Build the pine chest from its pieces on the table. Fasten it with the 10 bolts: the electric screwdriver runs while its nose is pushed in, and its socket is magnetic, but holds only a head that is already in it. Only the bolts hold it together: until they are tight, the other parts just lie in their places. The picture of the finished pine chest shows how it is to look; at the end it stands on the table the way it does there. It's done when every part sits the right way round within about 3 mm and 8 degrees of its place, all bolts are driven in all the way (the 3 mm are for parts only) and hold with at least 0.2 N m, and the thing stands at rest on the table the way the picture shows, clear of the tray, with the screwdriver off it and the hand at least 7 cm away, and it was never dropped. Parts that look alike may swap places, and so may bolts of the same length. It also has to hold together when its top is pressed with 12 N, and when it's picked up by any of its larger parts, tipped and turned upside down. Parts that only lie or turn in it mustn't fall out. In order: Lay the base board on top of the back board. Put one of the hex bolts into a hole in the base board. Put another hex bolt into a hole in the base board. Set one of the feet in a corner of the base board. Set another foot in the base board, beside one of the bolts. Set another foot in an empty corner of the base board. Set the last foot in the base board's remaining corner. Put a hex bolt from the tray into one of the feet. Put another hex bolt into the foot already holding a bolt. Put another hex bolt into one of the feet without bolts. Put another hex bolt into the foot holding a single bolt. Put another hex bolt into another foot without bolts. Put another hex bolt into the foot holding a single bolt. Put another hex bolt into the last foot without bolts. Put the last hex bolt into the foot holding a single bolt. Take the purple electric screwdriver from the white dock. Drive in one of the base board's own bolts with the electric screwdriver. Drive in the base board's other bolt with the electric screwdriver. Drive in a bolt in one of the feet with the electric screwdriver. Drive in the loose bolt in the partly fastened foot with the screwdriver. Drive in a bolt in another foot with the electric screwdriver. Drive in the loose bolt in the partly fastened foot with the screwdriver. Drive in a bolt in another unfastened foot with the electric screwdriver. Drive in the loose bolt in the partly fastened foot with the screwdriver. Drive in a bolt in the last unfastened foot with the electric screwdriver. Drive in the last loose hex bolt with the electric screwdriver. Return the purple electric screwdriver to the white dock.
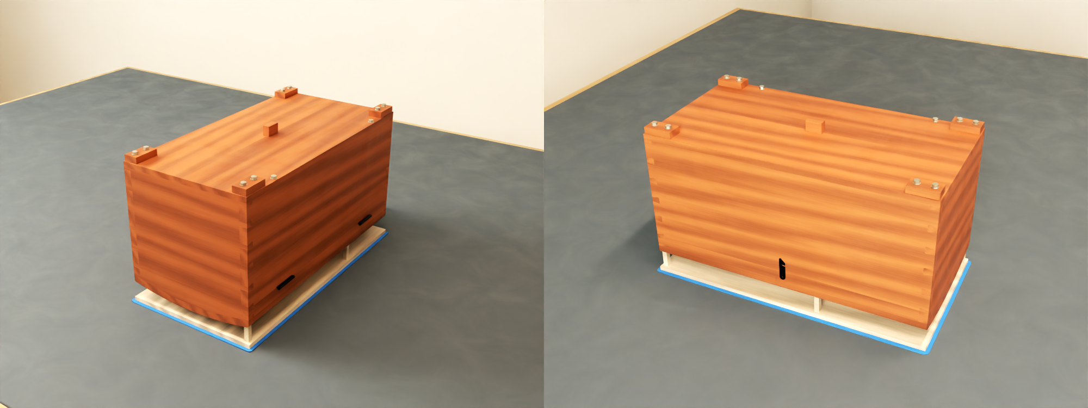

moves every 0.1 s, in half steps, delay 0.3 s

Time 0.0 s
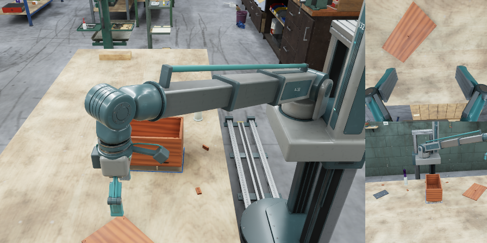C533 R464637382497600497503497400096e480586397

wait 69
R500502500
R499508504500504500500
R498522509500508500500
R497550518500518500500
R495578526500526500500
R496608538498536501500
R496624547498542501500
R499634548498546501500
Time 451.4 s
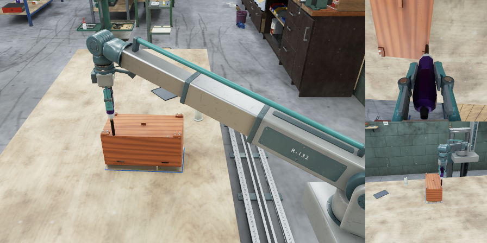C533 R434651509497600500512501401028e454599495

hold
hold
hold
hold
hold
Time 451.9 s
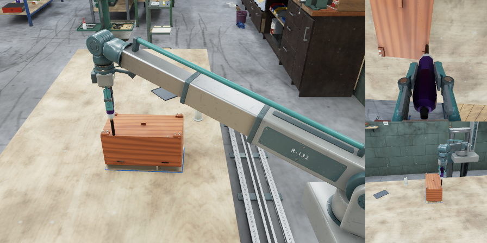C533 R434651509497600500512501401028e454599495

hold
hold
hold
hold
hold
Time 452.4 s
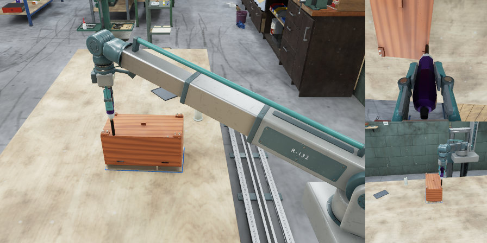C533 R434651509497600500512501401028e454599495

hold
hold
hold
hold
hold
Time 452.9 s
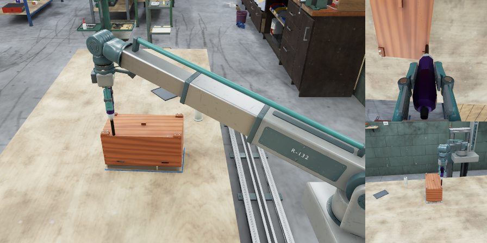C533 R434651509497600500512501401028e454599495

hold
hold
hold
hold
hold
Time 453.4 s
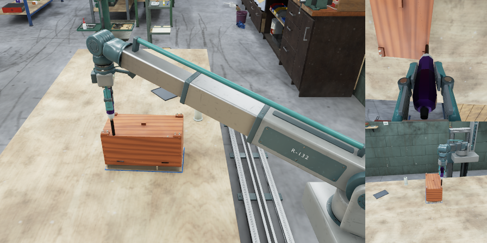C533 R434651509497600500512501401028e454599495

hold
hold
R502510499
R502508499
R502504499
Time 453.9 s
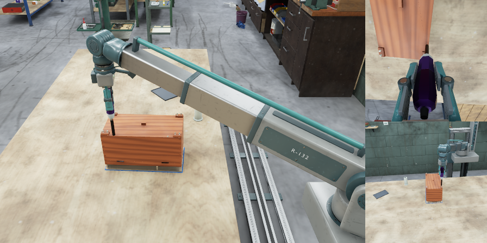C533 R434651509497600500512501401028e454599495

R500496500
R498486501
R490476501
R478468502
R458456506
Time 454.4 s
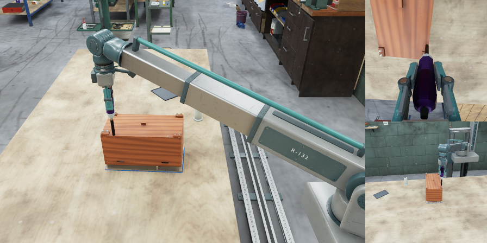C533 R434650509497600500512501401028e454599495

R442456508
R436466510
R444476507
R462484504
hold
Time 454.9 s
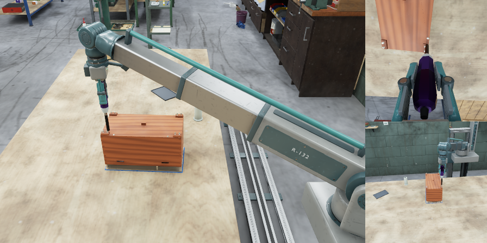C533 R428644510498600500511500401028e449594496

R490498501
hold
hold
hold
hold
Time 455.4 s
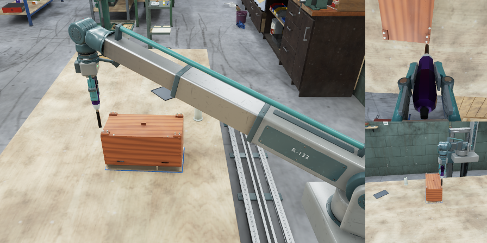C533 R421642511498600500512500401028e441591498

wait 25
R504500501
R507502502
R511506503
R511512503
R511514501
R506512500
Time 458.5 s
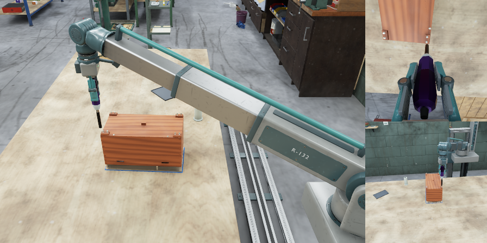C533 R422643511498600500511500401028e442591498

R504508501
hold
hold
hold
hold
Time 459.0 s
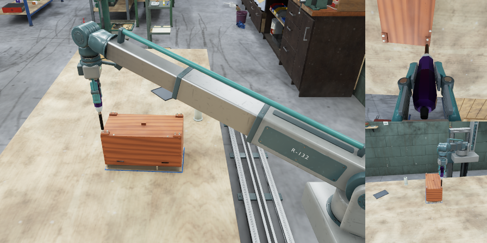C533 R423645511498600500512500401028e443593498

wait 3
R500500500
R500504500
R500508500
R500508500
hold
hold
R500498500
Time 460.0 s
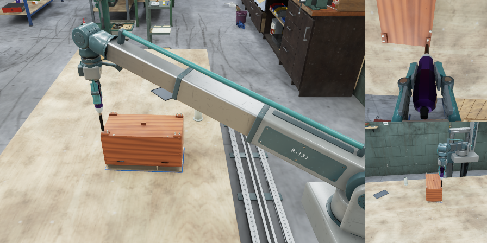C533 R423646511498600500512500401028e443594498

hold
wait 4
R499498498500494500500
R499500496500480500500
R496500495500458500500
R497502497500430500500
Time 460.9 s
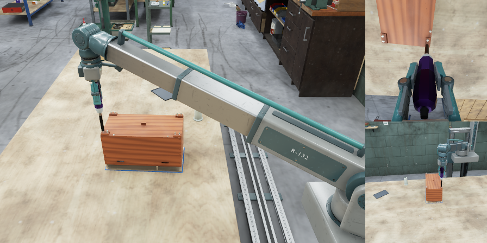C533 R423646511498600500512500401028e443595498

R498502499500426500500
R500500500500462500500
R502500499500518500500
R502500499500578500500
R502500501500614500500
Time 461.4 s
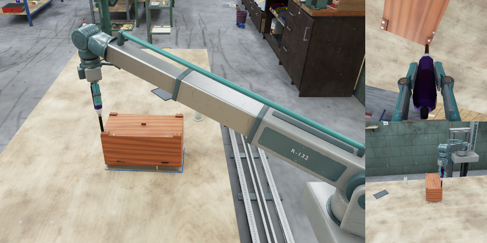C533 R422647511499600500543500410028e443595497

R502500501500628500500
R502500501500598500500
R501500502500526500500
R500500500500464500500
R498500501499438498500
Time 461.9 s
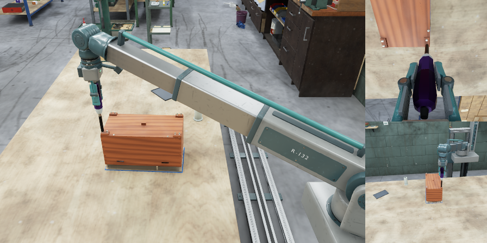C533 R423647511498600500492500400028e443595498

R500500500500446500500
R500500500
R500500500500484500500
R500500500
hold
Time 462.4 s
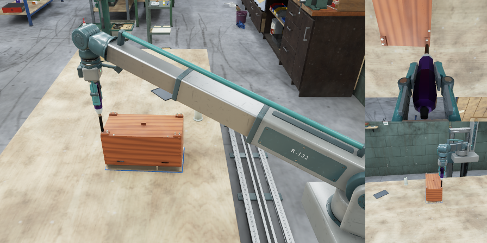C533 R423647511498600500507500400028e443595498

hold
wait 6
R500502500
R500506500
R500510500
R500512500
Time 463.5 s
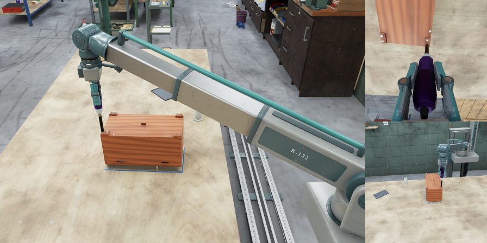C533 R423647511498600500511500401028e443595498

hold
hold
R500508500
R500510500
hold
R500510500
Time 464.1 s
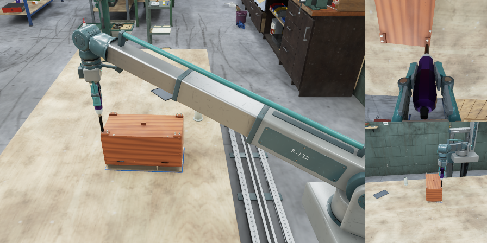C533 R423648511498600500511500401028e443596498

R500510500
hold
R500510500
R500512500
hold
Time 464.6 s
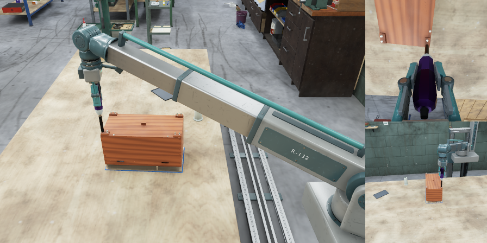C533 R423648511498600500511500401028e443596498

hold
hold
hold
hold
R500510500
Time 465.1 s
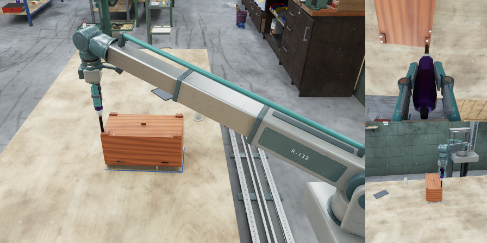C533 R423648511498600500511500401028e443597498

hold
hold
R500512500
hold
hold
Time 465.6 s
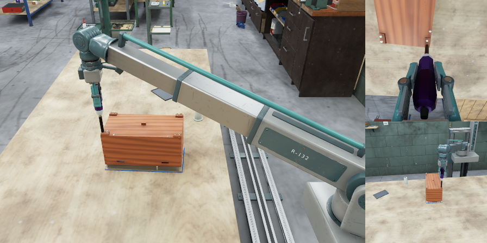C533 R423648511498600500511500401028e443597498

hold
hold
hold
hold
R498512501
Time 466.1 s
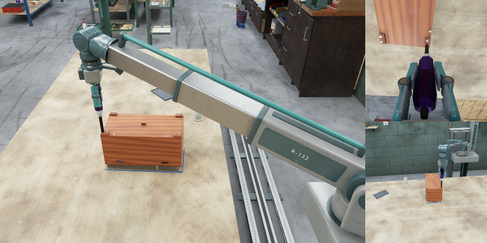C533 R423649511498600500511500401028e443597498

hold
hold
hold
hold
hold
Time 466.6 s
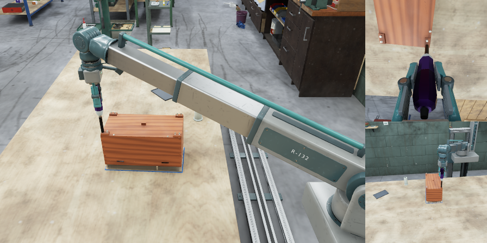C533 R423649511498600500511500401028e443597498

R500512500
hold
hold
hold
hold
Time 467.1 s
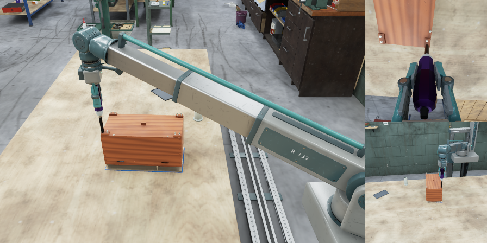C533 R423649511498600500511500401028e443597498

hold
hold
hold
hold
hold
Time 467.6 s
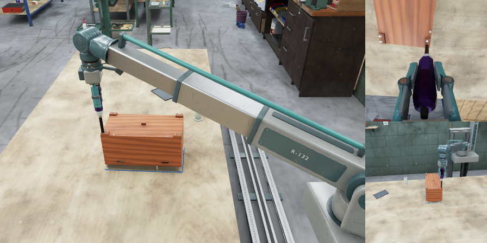C533 R423649511498600500512500401028e443598498

hold
hold
hold
hold
hold
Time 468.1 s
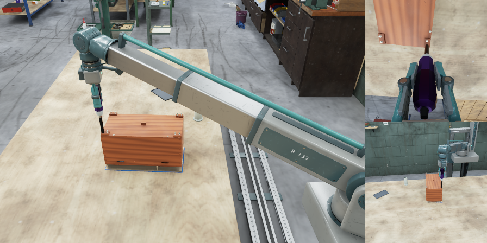C533 R423649511498600500511500401028e443598498

hold
hold
R500508500
R500502500
R501492502
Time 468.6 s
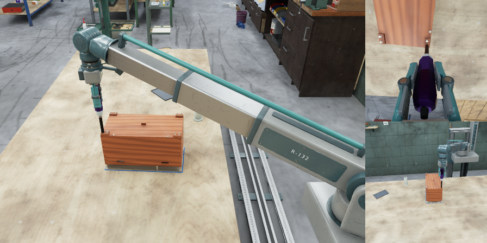C533 R423649511498600500511500401028e443598498

R502482501
R506478500
R510476499
R518476499
R521486500
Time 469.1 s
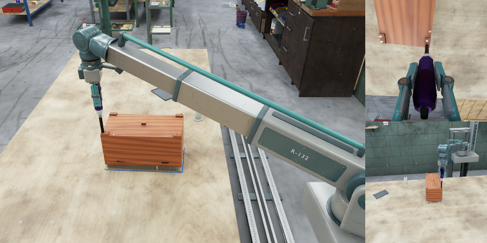C533 R423648511498600500511500401028e443597498

R517498501
R515500502
hold
R506498500
hold
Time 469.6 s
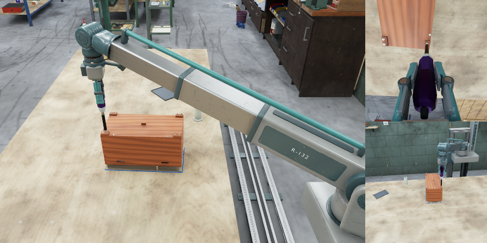C533 R426645511498600500511500401028e446594498

R502498499
hold
hold
hold
hold
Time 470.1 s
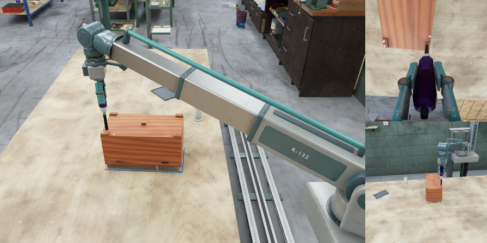C533 R427645511498600500511500401028e447594498

hold
hold
hold
R500504500
R500508500
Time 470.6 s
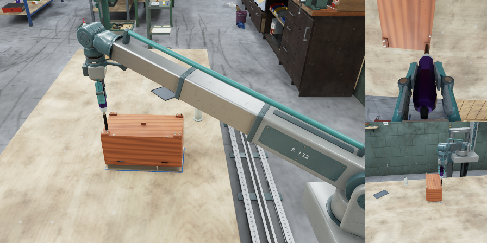C533 R427645511498600500511500401028e447594498

R500514500
R500516500
R500516500
R500518500
R500512500
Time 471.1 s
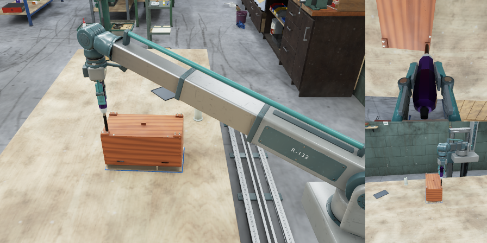C533 R427646511498600500511500401028e447595498

hold
R499508498
hold
R499510496
hold
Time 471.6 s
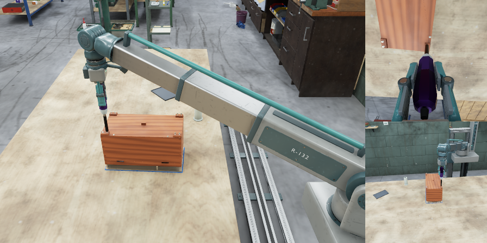C533 R427648511498600500512500401028e447596498

R499510498
R499510498
R500512500
hold
hold
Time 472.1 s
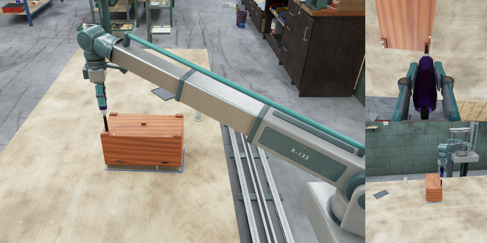C533 R427648510498600501511501401028e447596497

R499510498
hold
hold
R500512500
hold
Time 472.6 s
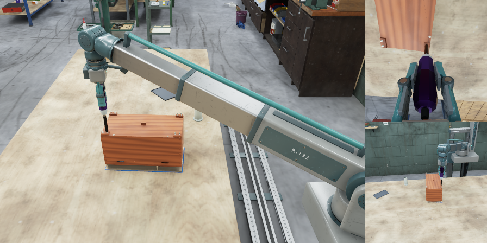C533 R427648511498600500513500401028e447597497

hold
hold
R500512500
hold
hold
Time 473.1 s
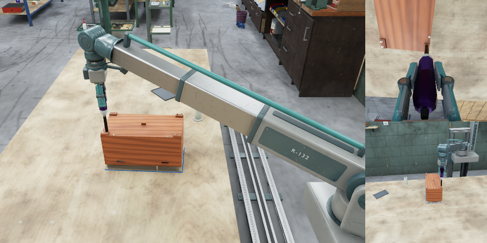C533 R427648510498600500511500401029e447597497

hold
hold
R500512500
hold
hold
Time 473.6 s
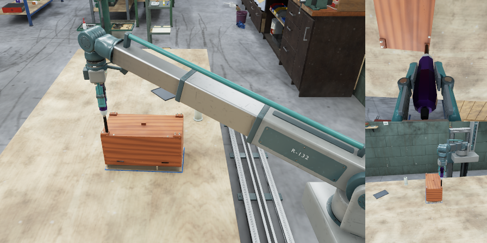C533 R427649510498600500511500401029e447597497

hold
hold
hold
R500512500
hold
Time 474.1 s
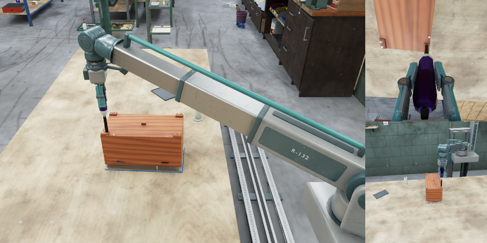C533 R427649510498600500511500401029e447597497

hold
hold
hold
R500512500
hold
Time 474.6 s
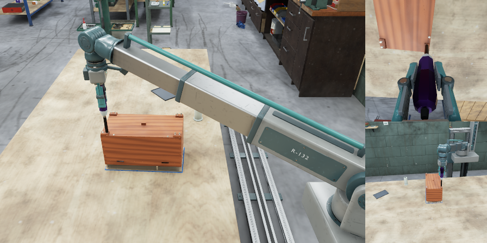C533 R427649510498600500511500401029e447597497

hold
hold
hold
hold
hold
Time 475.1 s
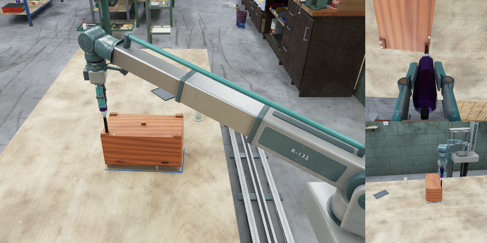C533 R427649510498600500511500401029e447598497

hold
hold
hold
hold
hold
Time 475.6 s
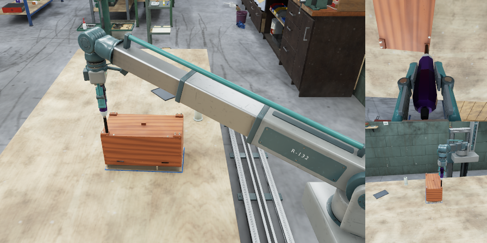C533 R427649510498600500511500401029e447598497

hold
hold
hold
hold
hold
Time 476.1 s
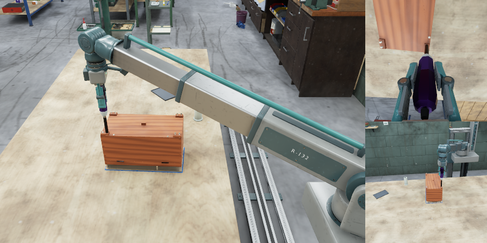C533 R427649510498600500511500401029e447598497

hold
hold
hold
hold
hold
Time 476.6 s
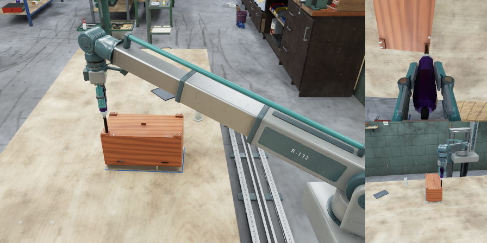C533 R427649510498600500511500401029e447598497

hold
hold
hold
hold
hold
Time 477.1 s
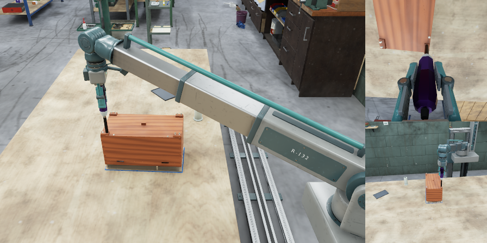C533 R427649510498600500511500401029e447598497

hold
hold
hold
hold
hold
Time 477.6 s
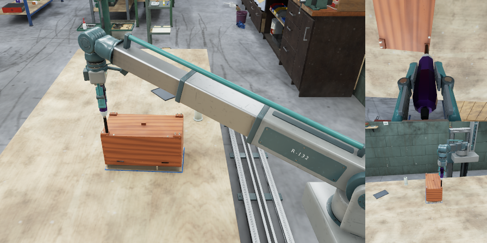C533 R427649510498600500511500401029e447598497

hold
hold
hold
hold
hold
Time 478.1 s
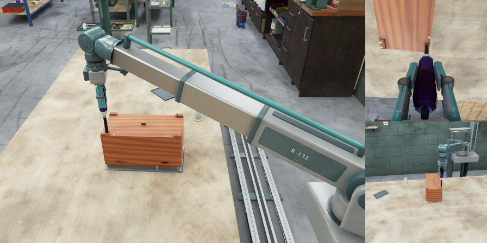C533 R427649510498600500511500401029e447598497

hold
R501506502
R501500502
R501492502
R500482506
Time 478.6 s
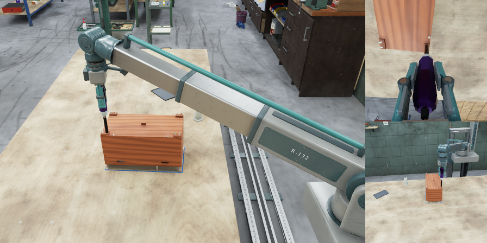C533 R427649510498600500511500401029e447598497

R500474516
R500468535
R497464563
R493472587
R487478608
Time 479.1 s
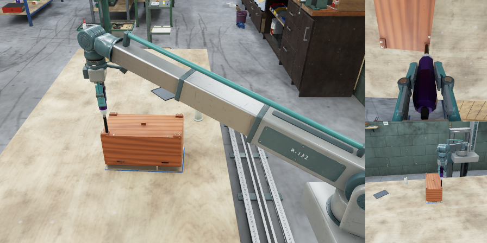C533 R427647511498600499511499401029e447596498

R486480620
R487484624
R487492616
R487498595
R490502567
